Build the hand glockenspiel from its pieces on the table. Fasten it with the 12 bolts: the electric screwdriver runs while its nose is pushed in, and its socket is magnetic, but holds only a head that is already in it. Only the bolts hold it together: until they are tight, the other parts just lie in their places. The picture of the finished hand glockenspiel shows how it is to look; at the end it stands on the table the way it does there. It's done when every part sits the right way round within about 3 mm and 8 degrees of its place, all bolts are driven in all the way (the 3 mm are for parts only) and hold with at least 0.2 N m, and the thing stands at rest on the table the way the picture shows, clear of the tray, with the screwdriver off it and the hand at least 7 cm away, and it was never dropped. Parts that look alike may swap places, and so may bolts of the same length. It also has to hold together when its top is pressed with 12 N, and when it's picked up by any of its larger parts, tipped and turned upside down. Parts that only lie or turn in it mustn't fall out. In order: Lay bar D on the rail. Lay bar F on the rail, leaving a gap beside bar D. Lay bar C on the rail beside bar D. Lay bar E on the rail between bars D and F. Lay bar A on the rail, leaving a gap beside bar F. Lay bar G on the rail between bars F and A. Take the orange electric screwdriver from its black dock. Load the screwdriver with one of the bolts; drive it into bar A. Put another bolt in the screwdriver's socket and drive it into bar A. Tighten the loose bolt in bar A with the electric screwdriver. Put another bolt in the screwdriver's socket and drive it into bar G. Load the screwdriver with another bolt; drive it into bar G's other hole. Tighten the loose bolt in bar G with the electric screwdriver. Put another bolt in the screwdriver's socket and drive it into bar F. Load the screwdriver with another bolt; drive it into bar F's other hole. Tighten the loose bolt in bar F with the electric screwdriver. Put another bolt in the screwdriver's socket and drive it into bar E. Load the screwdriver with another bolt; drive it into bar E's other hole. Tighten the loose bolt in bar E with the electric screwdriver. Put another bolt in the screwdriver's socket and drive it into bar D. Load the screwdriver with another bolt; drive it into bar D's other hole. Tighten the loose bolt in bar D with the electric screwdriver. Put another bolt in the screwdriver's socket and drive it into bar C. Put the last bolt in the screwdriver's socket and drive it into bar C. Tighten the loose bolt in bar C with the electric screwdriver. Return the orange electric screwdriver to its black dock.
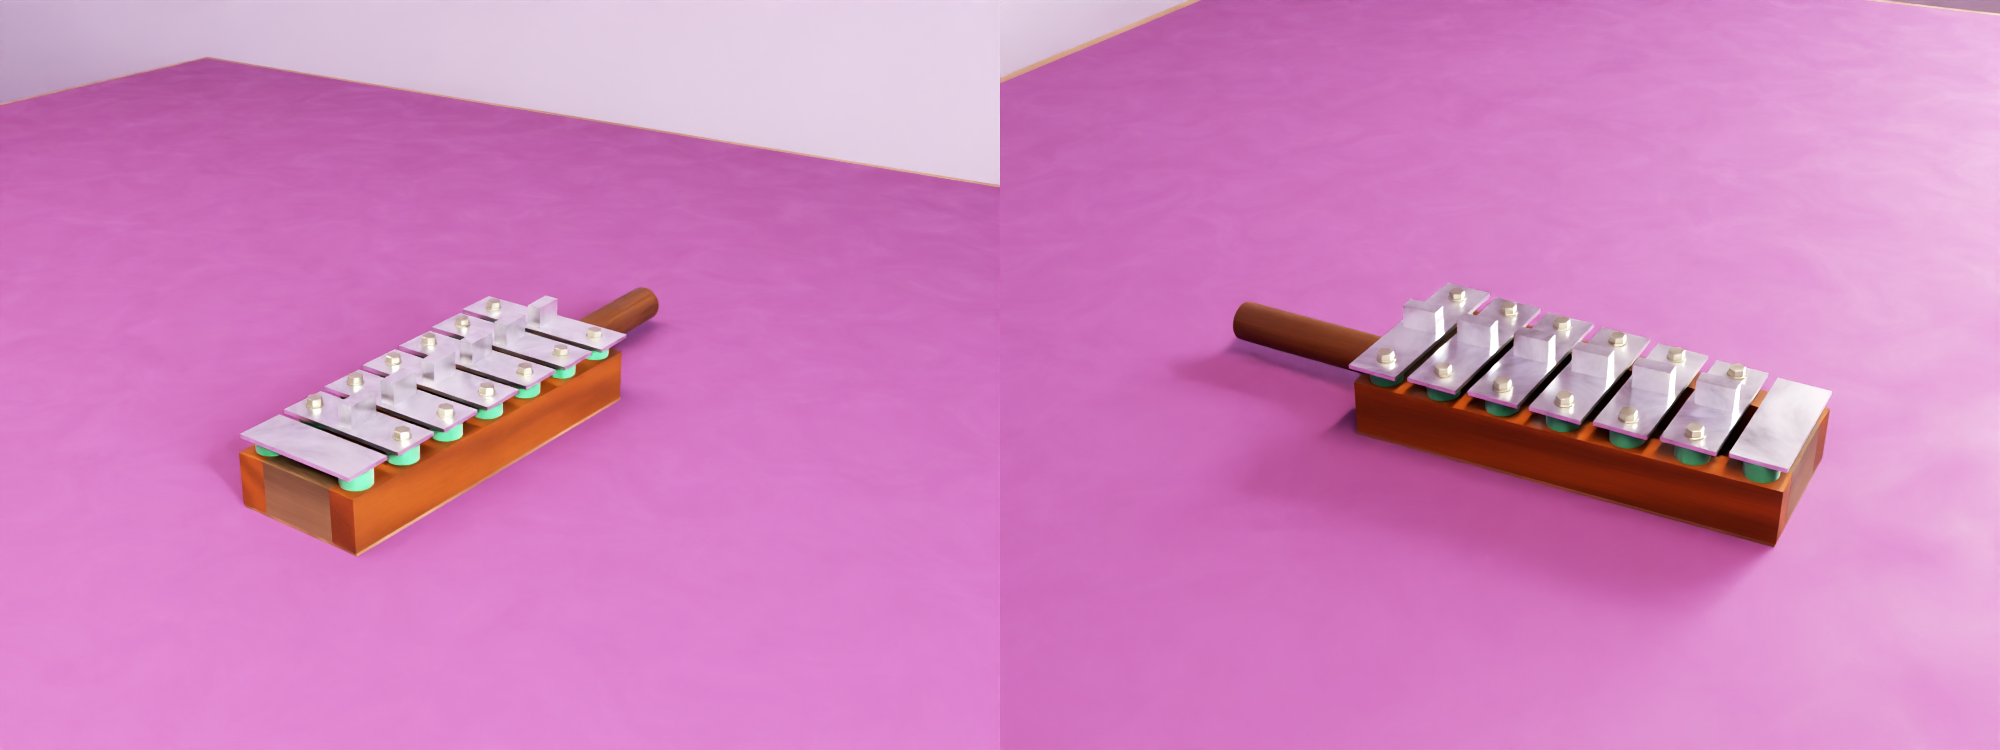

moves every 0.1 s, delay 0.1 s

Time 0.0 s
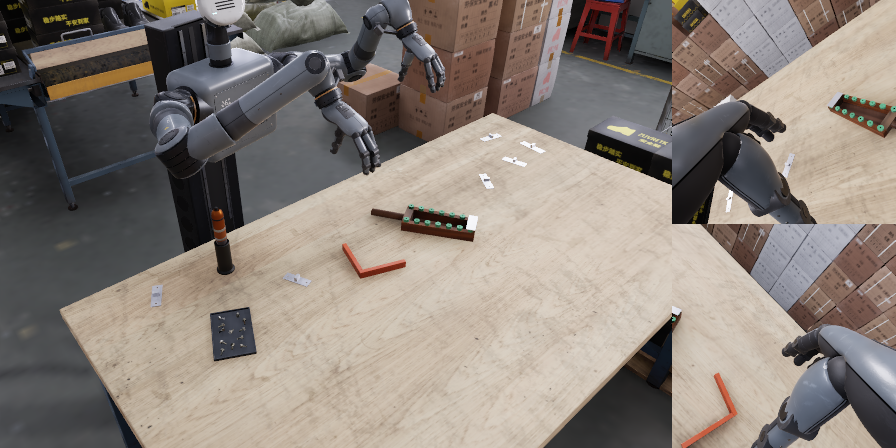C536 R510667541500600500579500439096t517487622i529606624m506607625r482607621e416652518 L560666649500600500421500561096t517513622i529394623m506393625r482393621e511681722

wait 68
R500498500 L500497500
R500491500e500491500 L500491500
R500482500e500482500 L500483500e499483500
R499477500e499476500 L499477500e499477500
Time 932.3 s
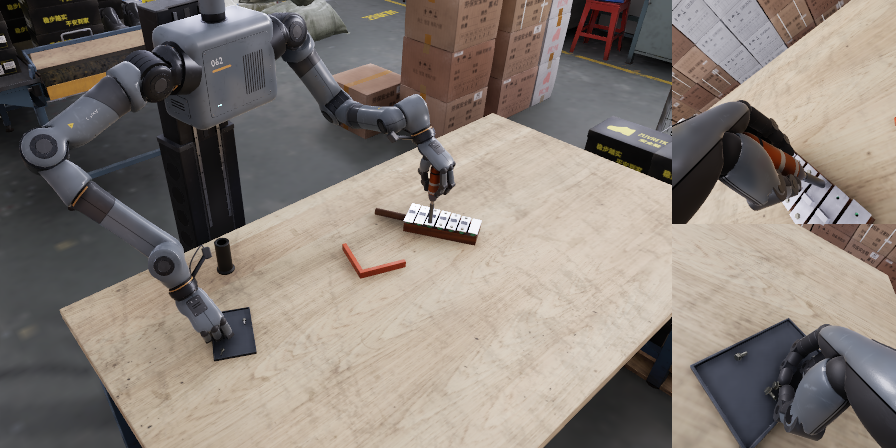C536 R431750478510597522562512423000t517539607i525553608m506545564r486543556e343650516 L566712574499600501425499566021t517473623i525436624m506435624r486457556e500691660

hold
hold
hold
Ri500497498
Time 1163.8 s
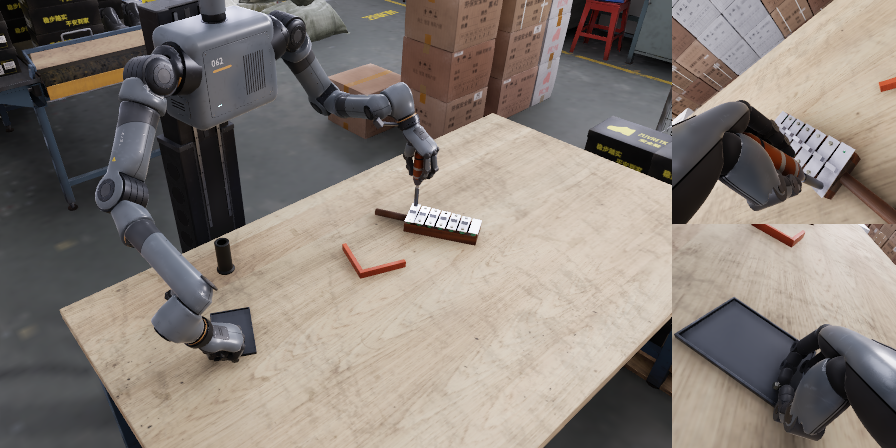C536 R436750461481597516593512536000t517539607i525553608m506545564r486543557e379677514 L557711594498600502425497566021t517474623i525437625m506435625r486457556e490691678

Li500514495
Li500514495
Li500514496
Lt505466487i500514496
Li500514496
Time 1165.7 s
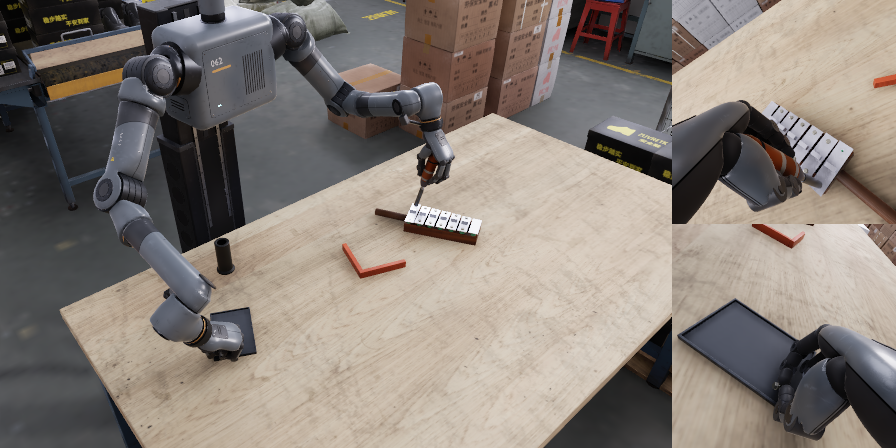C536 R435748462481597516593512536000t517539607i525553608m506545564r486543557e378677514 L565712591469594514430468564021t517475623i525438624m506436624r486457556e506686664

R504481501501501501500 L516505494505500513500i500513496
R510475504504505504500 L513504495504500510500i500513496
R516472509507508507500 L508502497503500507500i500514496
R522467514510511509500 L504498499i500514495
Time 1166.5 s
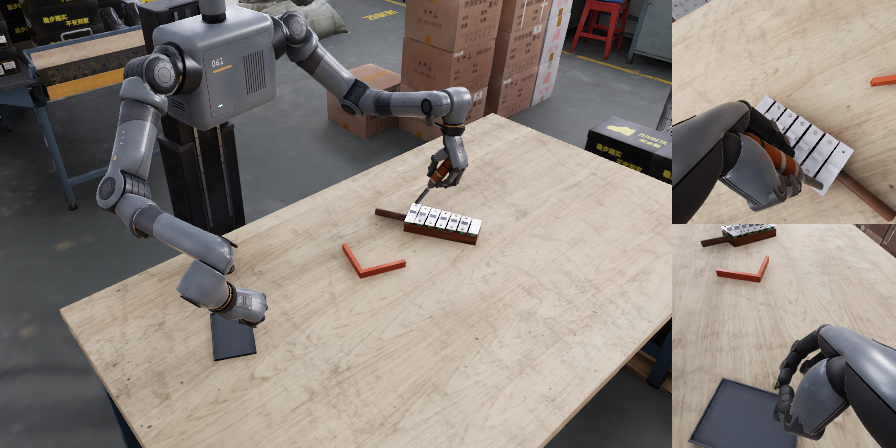C536 R452723473472583549596526512000t517539607i525553608m506545564r486543557e384675510 L569711589457588518435455562021t517474623i525437625m506436625r486457556e513681657

R537487524521519510500 L496484497499501498500i500514495
R537494525521520509500 L489485487499503498500i500514495
R536500525522520507500 L479487478499506497500i500514495
R534503524523520505500 L471487470498509495500i500514495
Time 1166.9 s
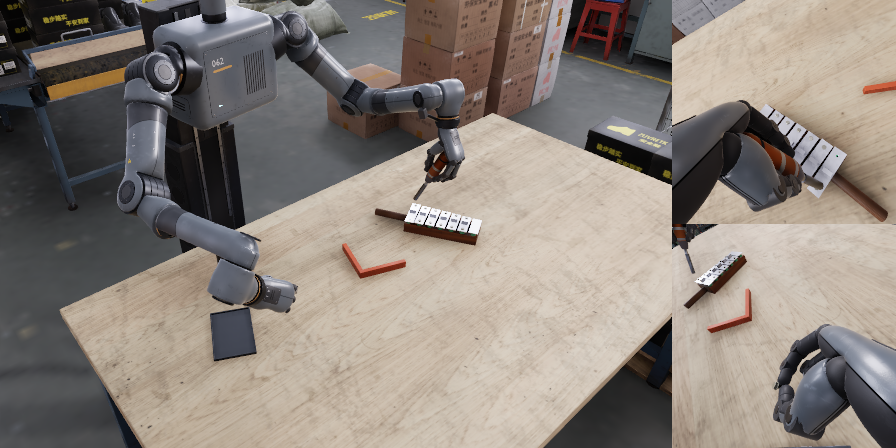C536 R469719485481558579592538494000t517539607i525553608m506545564r486543557e394677512 L564705584461590519436459565021t517474623i525437625m506436625r486457556e513682655

R534503524523521503500 L466487465497510494500i500514495
R534506525523521501500 L464487463496511494500i500514495
R533510526523520499500 L465486463496511494500i500514495
R533515527522520497500 L465487463496511495500i500514495
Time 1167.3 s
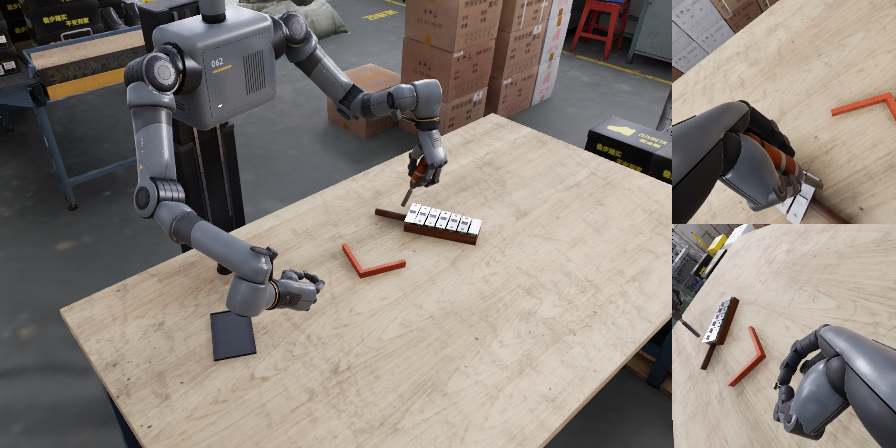C536 R485721497507526596587545482000t517539607i524553608m506545564r486543557e399684519 L550700568473594520445468577021t517474623i525437625m506436625r486457556e511684650

R532520527522520497500i500496497 L464487463496511495500i500514495
R529520526519518496500 L464487463496511495500i500514495
R524516524515515495500t502503499 L465487463495511495500i500514495
R519509523510510496500 L466487464495511495500i500514495
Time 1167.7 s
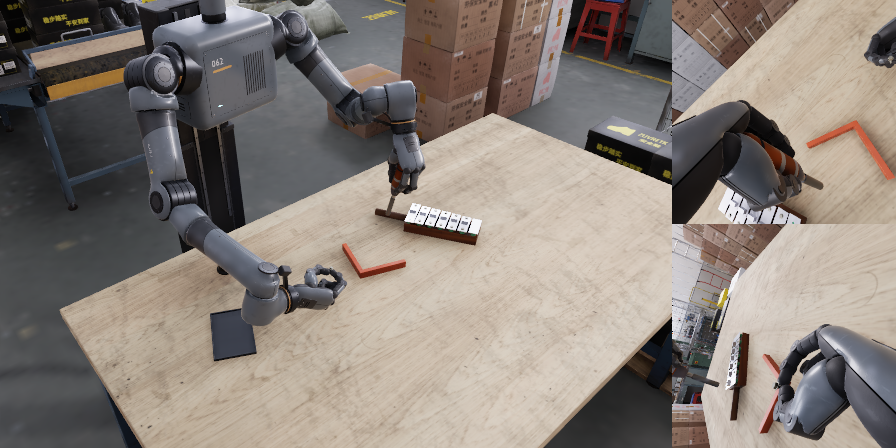C536 R498728508533496594584547473000t517539607i524553608m506545564r486543557e402691531 L535695551484597517456477587021t517474623i525437625m506436625r486457556e511684641

R514501522505506498500 L465487464494511496500i500514495
R510497519 L465487464494510496500i500514495
R506496516 L465487464494510496500i500514495
R503497509t500503498i500498500 L465487464494511496500i500514495
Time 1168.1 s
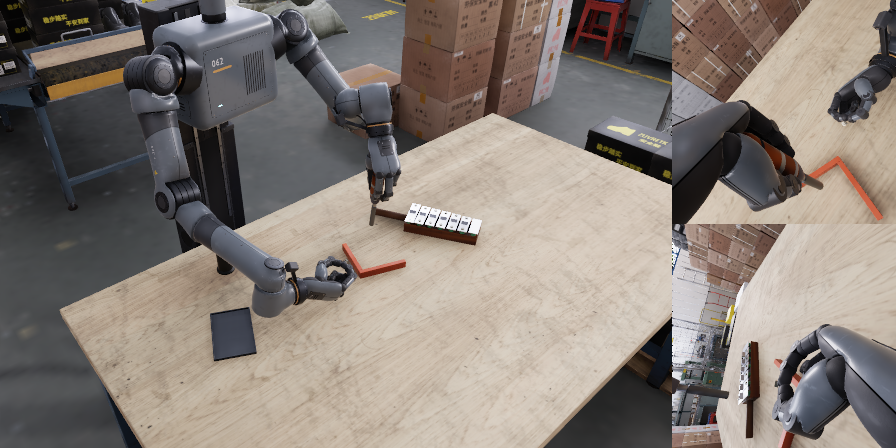C536 R504727516538492592583547470000t518540607i524552607m506545564r486543557e401695538 L520689535493599511470487595021t517474623i525437625m506436625r486457556e509682631

L466488465494511496500i500514495
R500500499 L508501508501497501500i500514495
Rt500503499 Li500514495
L512503513i500514495
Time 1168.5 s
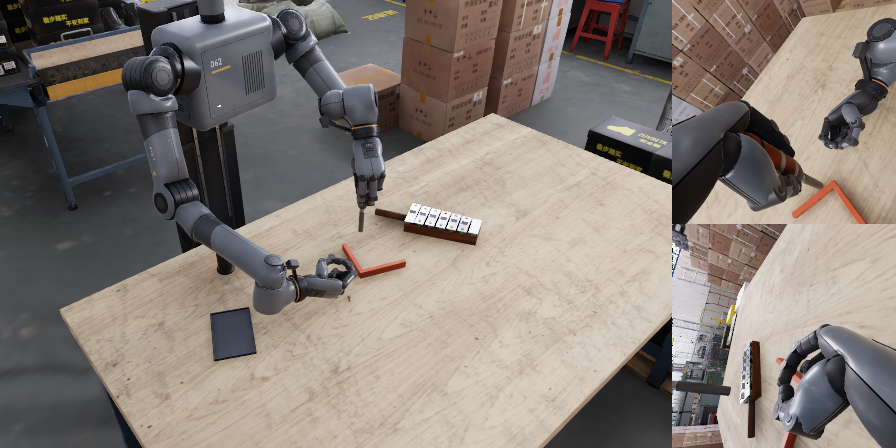C536 R503727516538492592583547470000t518540607i524552608m506545564r486543557e401695538 L518689533494599510472488595021t517474623i525437625m506436625r486457556e509682630

Li500514495
R498500499t501504499i500497499 Li500514495
Li500514495
Li500514495
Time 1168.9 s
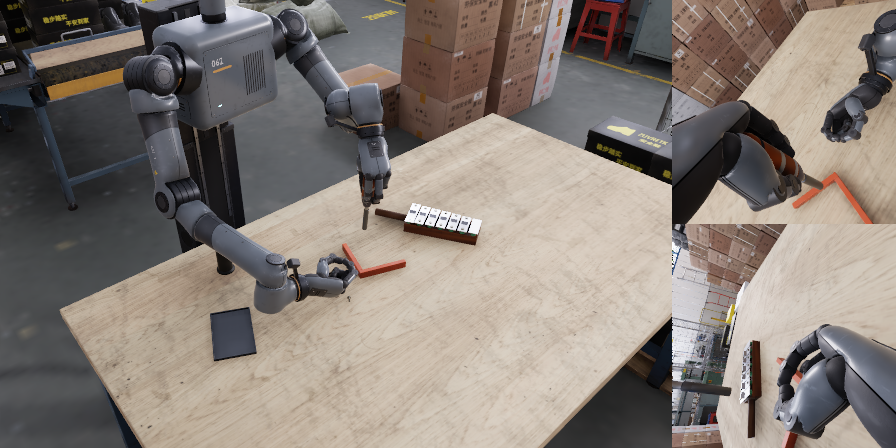C536 R503727516537492592583547471000t518541607i524551608m506545564r486543557e401695538 L518689533494599510472489595021t517474623i525437625m506436625r486457556e509682629

Li500514495
Li500514495
L498499501500501499500i500514495
L495499498i500514495
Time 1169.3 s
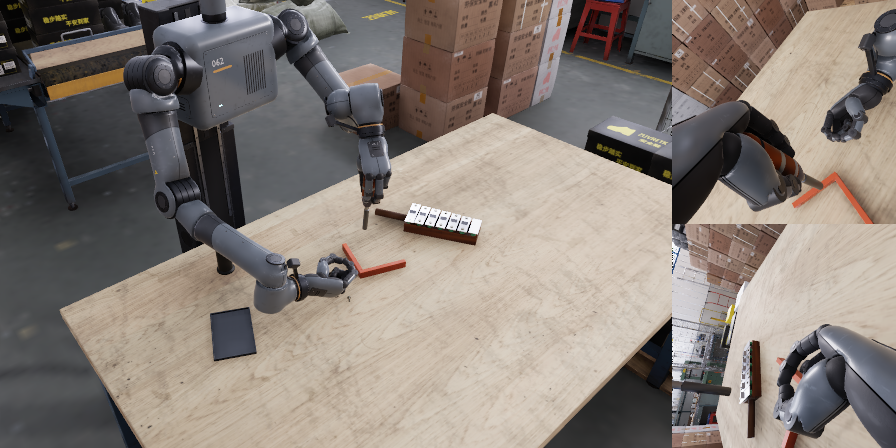C536 R504727517537492592583547470000t518541607i524552608m506545564r486543557e401695538 L518689533494599510472489595021t517474623i525437625m506436625r486457556e509682630

L484495486498505498500i500514495
L473490472495509497500i500514495
L470490469495509497500i500514495
L475495474496507497500i500514495
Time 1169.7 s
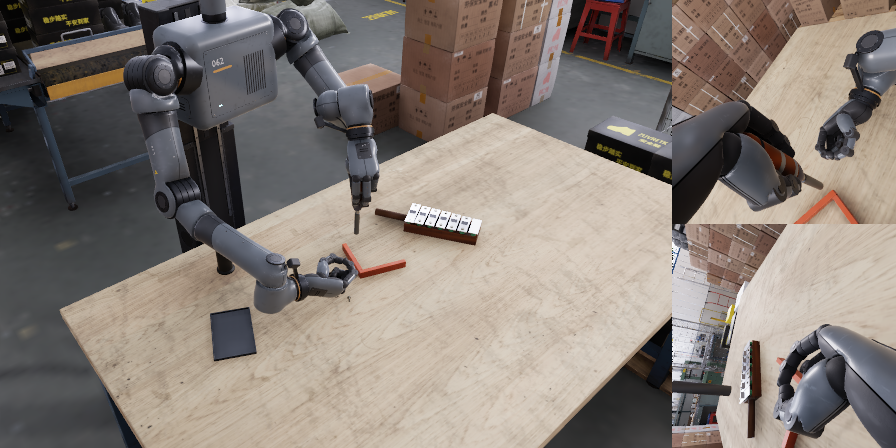C536 R504727517537492592583547470000t518541607i524552608m506545564r486543557e401695538 L508686523499600506482494598021t517474623i525437625m506436625r486457556e508680623

L485503485497505498500i500514495
L494509494i500514495
L499508500i500514495
Li500514495
